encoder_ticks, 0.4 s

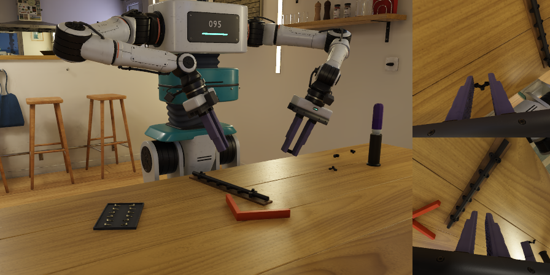R joints 75 54 -102 136 -129 59 -122, 347 -99 126, 25 35 -90, -57 81 16, 16. L joints 82 47 -106 102 -76 62 31, 377 142 89, -23 -33 -92, -24 -89 38, 29. Torso joints 409. Base. Camera 1261 -707 379, -84 51 -20, 52 86 0
2903,2663,884,3600,583,2716,659,16,2978,2579,837,3210,1181,2754,2406,29,409,0,0,2048

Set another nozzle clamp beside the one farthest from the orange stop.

2908,2691,889,3585,568,2639,575,16,2957,2507,862,3108,1266,2760,2539,1,409,0,0,2048
